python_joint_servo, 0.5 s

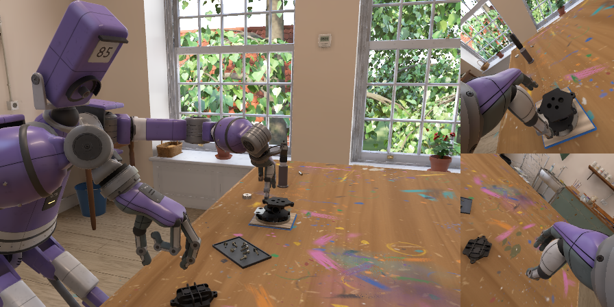R joints 127 69 -81 105 80 -66 23, 566 -289 945, 1 0 -100, 97 25 1, 51, tips 15 14 124, 24 79 126, 6 80 125, -10 40 66. L joints 118 42 -82 79 52 -114 123, 602 346 865, 5 2 -100, 7 -100 -2, 96, tips 15 11 123, 24 -102 125, 6 -104 125, -10 -40 65. Torso joints 305. Base. Camera 853 -791 1256, -31 92 -22, 95 32 -1
right.servo_j([2.219, 1.212, -1.417, 1.838, 1.396, -1.158, 0.410])
right.gripper.move(0.051)
right.move_thumb(0.015, 0.014, 0.124)
right.move_index(0.024, 0.079, 0.126)
right.move_middle(0.006, 0.080, 0.125)
right.move_ring(-0.010, 0.040, 0.066)
left.servo_j([2.057, 0.739, -1.435, 1.372, 0.908, -1.987, 2.150])
left.gripper.move(0.096)
left.move_thumb(0.015, 0.011, 0.123)
left.move_index(0.024, -0.102, 0.125)
left.move_middle(0.006, -0.104, 0.125)
left.move_ring(-0.010, -0.040, 0.065)
torso.move(0.305)
base.move(0.000, 0.000, 0.000)

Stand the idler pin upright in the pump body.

right.servo_j([2.240, 1.206, -1.404, 1.830, 1.413, -1.187, 0.402])
right.gripper.move(0.050)
right.move_index(0.024, 0.080, 0.125)
right.move_ring(-0.010, 0.040, 0.065)
left.servo_j([2.115, 0.741, -1.482, 1.371, 0.954, -1.989, 2.151])
left.move_index(0.024, -0.104, 0.125)
left.move_ring(-0.010, -0.041, 0.065)
torso.move(0.304)
